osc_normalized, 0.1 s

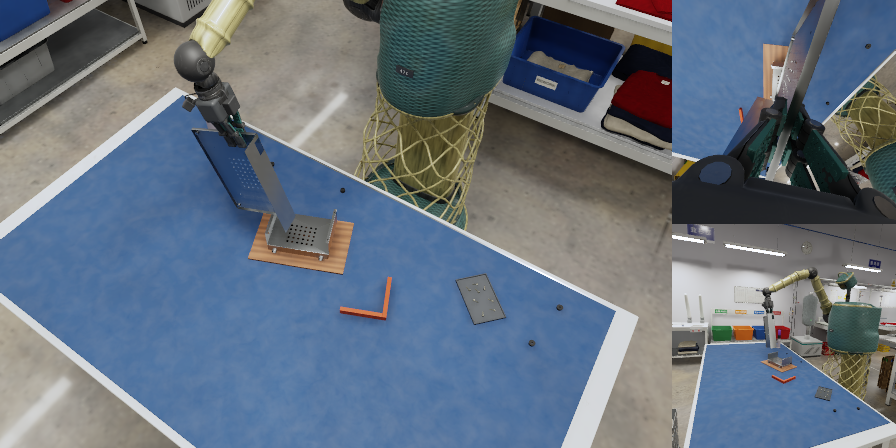R 783 -161 1186, -10 24 -97, -98 -21 5, 6. Base. Camera 1435 583 2132, -49 -33 -81, -56 83 -1

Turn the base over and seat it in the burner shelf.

[0.008, 0.005, 0.000, 0.009, 0.052, -0.150, 0.99, 0.000, 0.000, 0.000]
